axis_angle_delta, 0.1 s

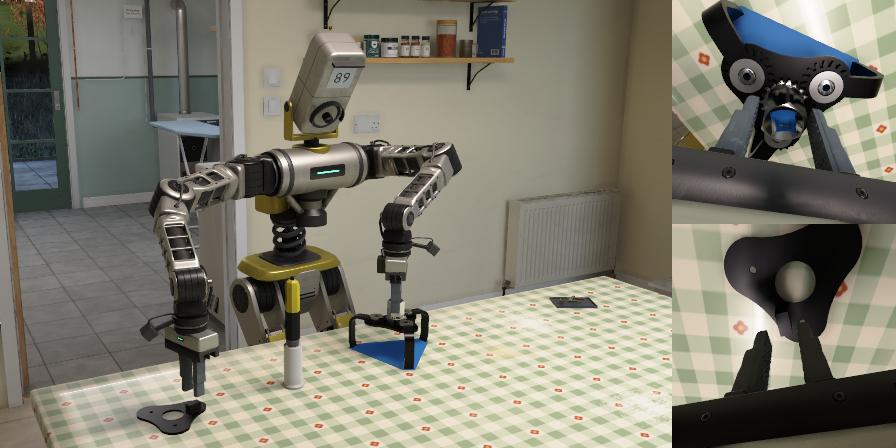R 426 -592 58, 0 0 -100, -99 -14 0, 26. L 446 -65 120, 0 1 -100, 68 -73 0, 48. Base. Camera 1661 -1254 703, -75 62 -23, 64 77 0

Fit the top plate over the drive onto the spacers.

right position: -0.1 -0.1 -1.5; rotation: 0.52 -0.78 -0.34 0.1; gripper: 2.3
left position: 0.0 0.0 0.0
base: 0.0 0.0 0.0
